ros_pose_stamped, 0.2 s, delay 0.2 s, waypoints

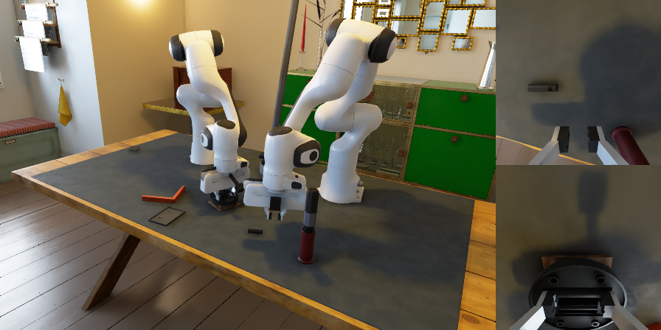R 403 34 44, 0 -1 -100, 93 -36 0, 48. L 499 301 84, 0 -1 -100, -45 89 -1, 20. Camera 1394 772 633, -79 -51 -35, -55 83 3
right_pose: {position: {x: 0.4033, y: 0.0342, z: 0.0442}, orientation: {x: 0.825, y: 0.565, z: -0.003, w: 0.002}}
right_gripper: {position: 0.0477}
left_pose: {position: {x: 0.4994, y: 0.3014, z: 0.0842}, orientation: {x: -0.230, y: 0.973, z: -0.003, w: 0.001}}
left_gripper: {position: 0.0200}

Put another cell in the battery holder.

right_pose: {position: {x: 0.4027, y: 0.0342, z: 0.0535}, orientation: {x: 0.825, y: 0.566, z: -0.003, w: -0.001}}
right_gripper: {position: 0.0507}
left_pose: {position: {x: 0.5000, y: 0.3015, z: 0.0843}, orientation: {x: -0.233, y: 0.972, z: -0.004, w: 0.002}}
